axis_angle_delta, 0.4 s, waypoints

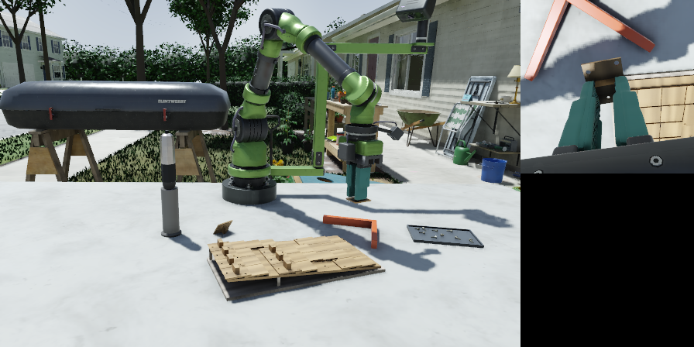R 328 244 113, 0 1 -100, 91 41 0, 17. Camera 1157 4 359, -97 2 -24, 2 100 1

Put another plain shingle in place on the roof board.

position: 7.2 -14.2 -1.0; rotation: -0.06 0.05 -1.00 5.2; gripper: 1.4
